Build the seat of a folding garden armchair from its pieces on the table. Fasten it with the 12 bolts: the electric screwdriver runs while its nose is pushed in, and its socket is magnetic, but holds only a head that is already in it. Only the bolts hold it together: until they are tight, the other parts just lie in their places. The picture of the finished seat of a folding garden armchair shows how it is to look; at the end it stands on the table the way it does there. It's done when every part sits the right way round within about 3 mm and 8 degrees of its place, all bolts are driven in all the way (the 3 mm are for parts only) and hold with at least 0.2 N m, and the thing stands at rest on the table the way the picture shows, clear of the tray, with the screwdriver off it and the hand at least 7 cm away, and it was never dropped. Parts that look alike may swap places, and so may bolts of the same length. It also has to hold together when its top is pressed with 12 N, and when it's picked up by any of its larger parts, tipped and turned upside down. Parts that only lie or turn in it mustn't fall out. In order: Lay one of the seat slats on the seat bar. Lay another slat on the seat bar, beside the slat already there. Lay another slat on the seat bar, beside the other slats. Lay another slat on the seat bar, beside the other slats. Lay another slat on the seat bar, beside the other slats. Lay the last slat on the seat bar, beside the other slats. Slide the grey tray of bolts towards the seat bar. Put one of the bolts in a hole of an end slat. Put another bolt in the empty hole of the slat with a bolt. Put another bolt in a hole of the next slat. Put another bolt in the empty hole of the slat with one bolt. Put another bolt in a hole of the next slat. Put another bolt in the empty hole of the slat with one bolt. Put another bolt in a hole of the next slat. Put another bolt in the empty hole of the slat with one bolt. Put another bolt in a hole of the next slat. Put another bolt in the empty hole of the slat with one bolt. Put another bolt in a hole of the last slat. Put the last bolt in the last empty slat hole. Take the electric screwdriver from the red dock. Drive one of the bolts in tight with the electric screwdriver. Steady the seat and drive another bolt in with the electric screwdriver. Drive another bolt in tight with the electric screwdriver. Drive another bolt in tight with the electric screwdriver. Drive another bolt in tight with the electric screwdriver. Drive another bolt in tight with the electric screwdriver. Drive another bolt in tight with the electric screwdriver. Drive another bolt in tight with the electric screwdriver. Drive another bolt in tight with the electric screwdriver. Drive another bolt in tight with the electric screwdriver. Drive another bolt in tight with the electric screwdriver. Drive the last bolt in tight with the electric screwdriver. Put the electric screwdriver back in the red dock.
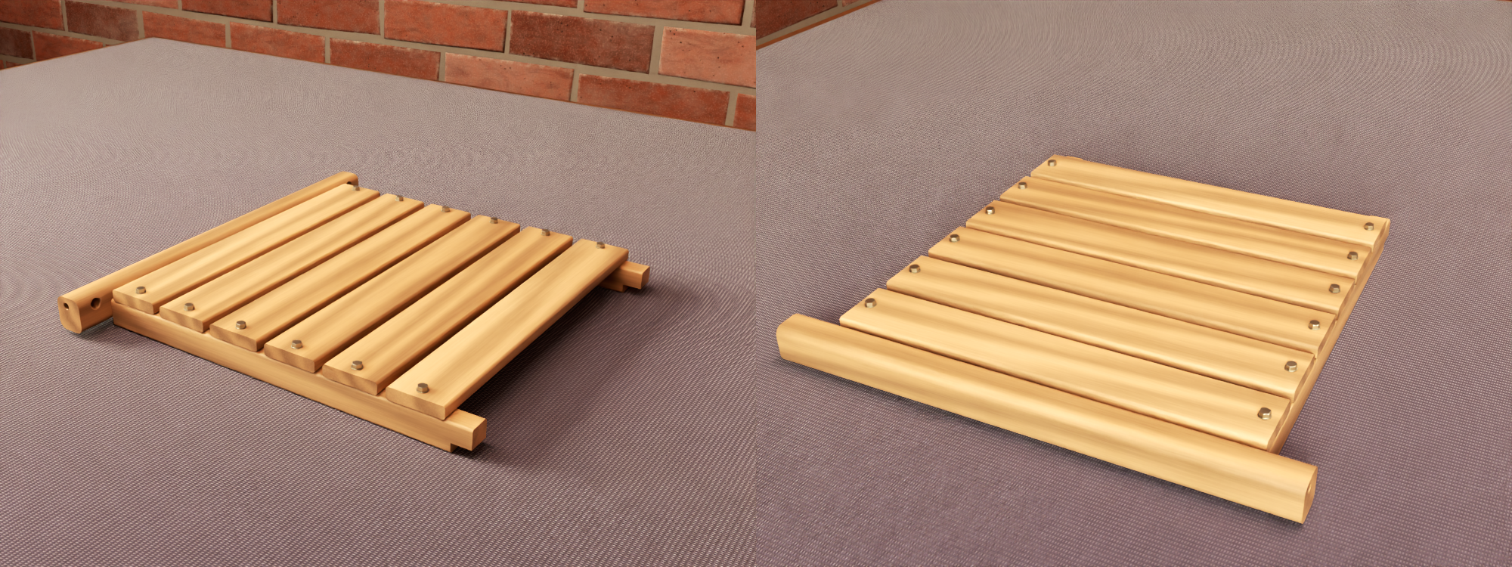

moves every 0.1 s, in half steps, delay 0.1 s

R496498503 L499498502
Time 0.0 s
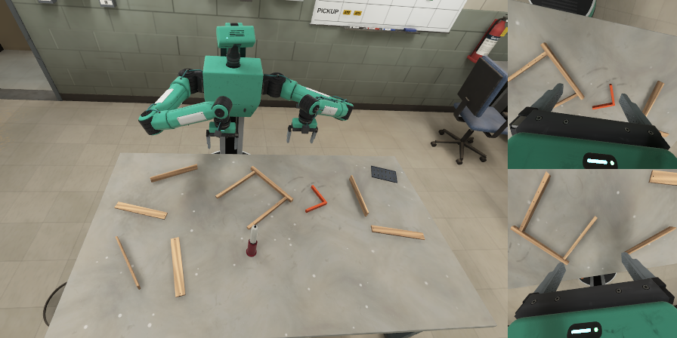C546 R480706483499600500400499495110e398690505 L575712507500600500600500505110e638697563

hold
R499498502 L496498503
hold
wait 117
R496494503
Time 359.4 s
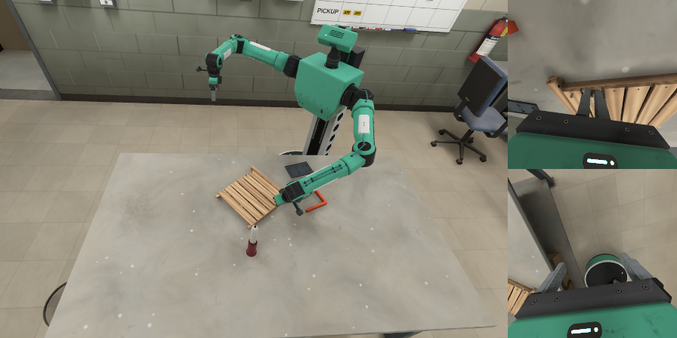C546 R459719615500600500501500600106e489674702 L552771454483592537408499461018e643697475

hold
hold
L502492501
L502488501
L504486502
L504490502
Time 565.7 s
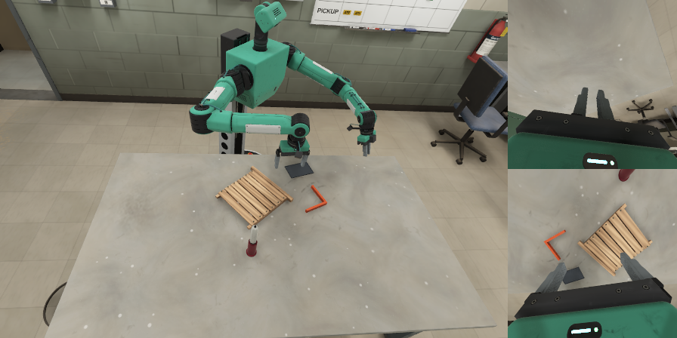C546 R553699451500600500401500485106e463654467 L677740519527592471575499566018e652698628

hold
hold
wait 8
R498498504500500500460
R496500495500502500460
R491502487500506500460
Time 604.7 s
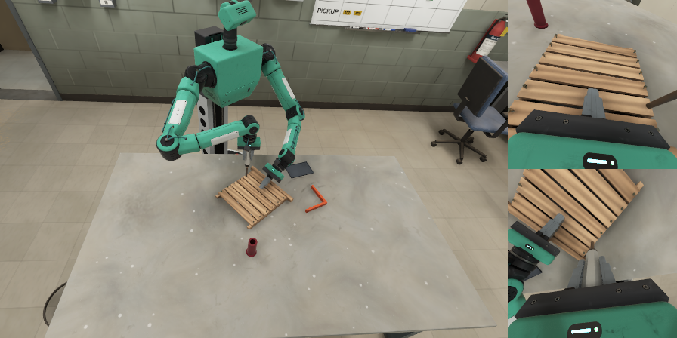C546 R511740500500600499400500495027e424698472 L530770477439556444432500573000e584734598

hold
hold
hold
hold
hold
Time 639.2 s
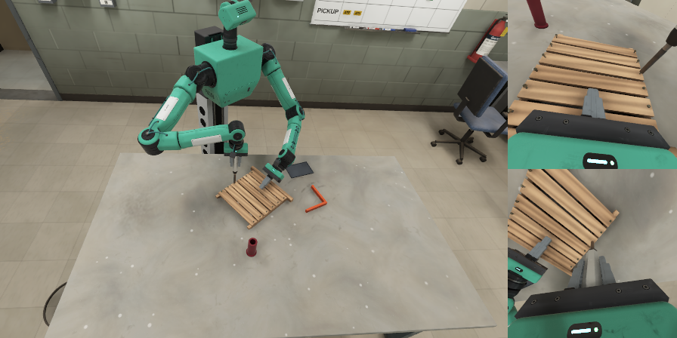C546 R495737485500600500400500495027e404695476 L530770477439556444432500573000e584734598

R500504500
hold
R500506500
hold
hold
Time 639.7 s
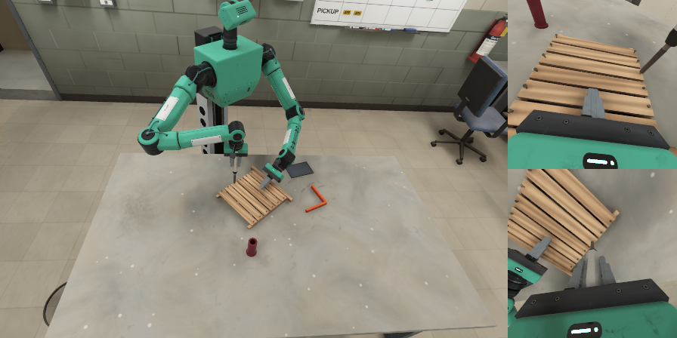C546 R495737485500600499400500495027e404696477 L530770477439556444432500573000e584734598

hold
hold
hold
hold
hold
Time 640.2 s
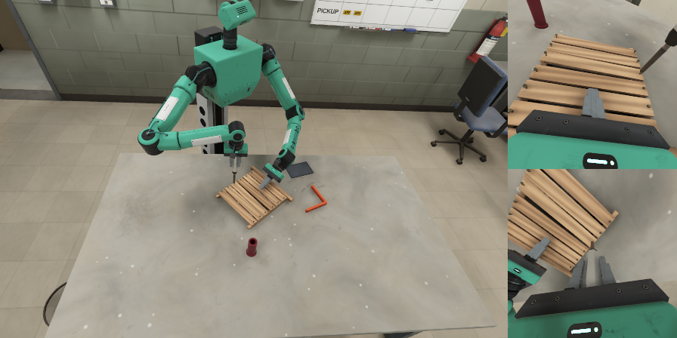C546 R495737485499600500400499495027e404696476 L530770477439556444432500573000e584734598

hold
hold
hold
hold
hold
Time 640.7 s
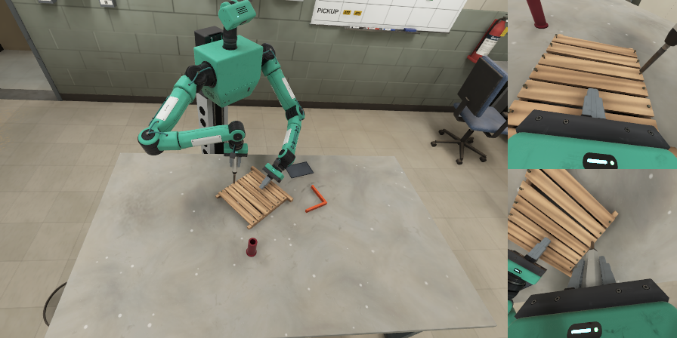C546 R495737485499600499400499495027e404696476 L530770477439556444432500573000e584734598

hold
R502506501
hold
R499504502
hold
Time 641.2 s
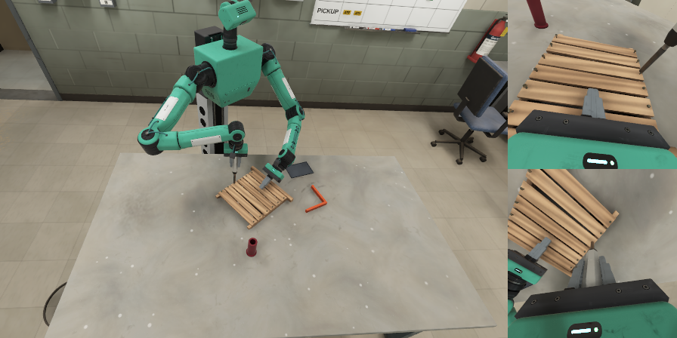C546 R495737485499600499400499495027e404696476 L530770477439556444432500573000e584734598

hold
hold
hold
hold
hold
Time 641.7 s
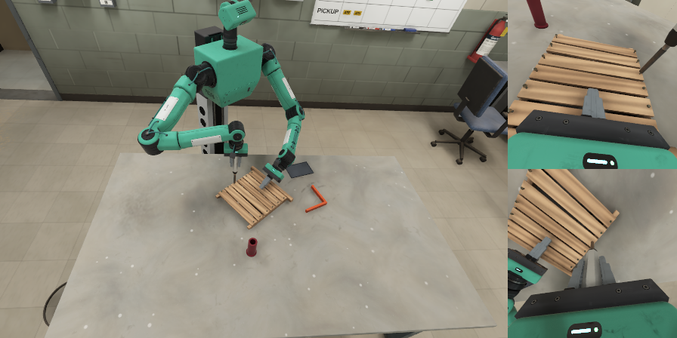C546 R495737485499600499400499495027e404695477 L530770477439556444432500573000e584734598

hold
hold
hold
hold
R500506500
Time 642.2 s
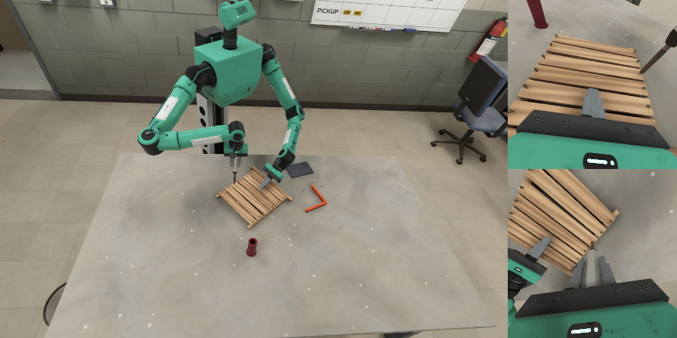C546 R495737485500600499400500495027e404695477 L530770477439556444432500573000e584734598

hold
hold
Re502522505
hold
hold
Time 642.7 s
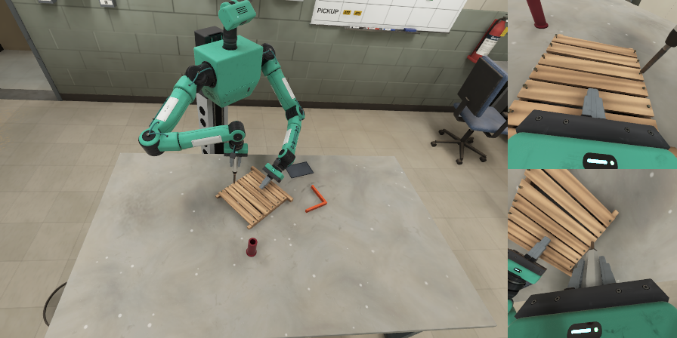C546 R495738485500600500400500495027e404698477 L530770477439556444432500573000e584734598

hold
hold
hold
hold
R500504500
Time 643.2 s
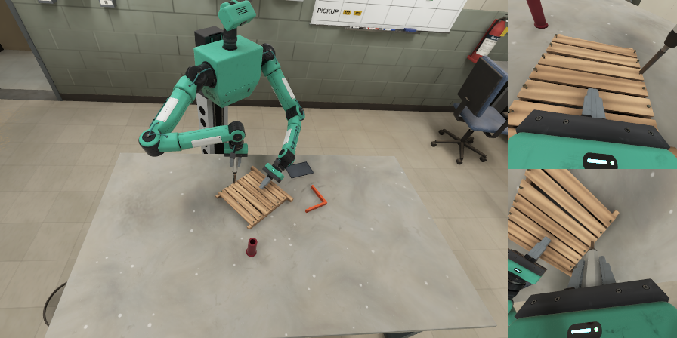C546 R495738485499600500400499495027e404698477 L530770477439556444432500573000e584734598

hold
hold
R502504501
hold
hold
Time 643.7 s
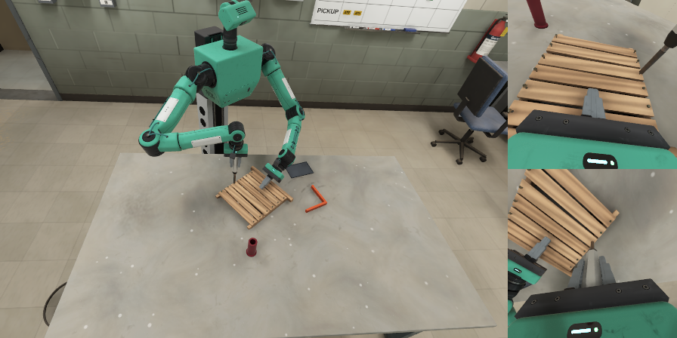C546 R495738485499600500400499495027e404698477 L530770477439556444432500573000e584734598

hold
hold
hold
hold
R500504500
